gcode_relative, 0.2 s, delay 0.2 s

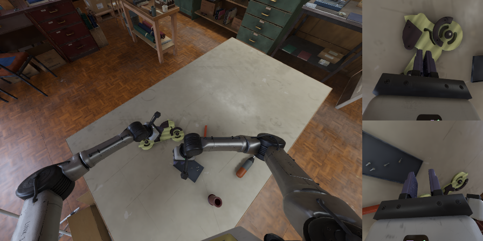R 335 -37 88, -9 39 -92, 21 91 36, 28. L 534 25 63, 25 -53 -81, -90 -43 1, 6. Base. Head -16 62. Camera 222 -18 733, 45 -13 -88, -27 -96 0

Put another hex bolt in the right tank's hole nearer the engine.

T1 G91 G1 X-13.0 Y-2.2 Z-9.3 A-3.9 B5.7 C-14.0 S32.3
T2 G91 G1 X0.6 Y-0.7 Z-4.3 A0.0 B0.0 C0.0 S0.0
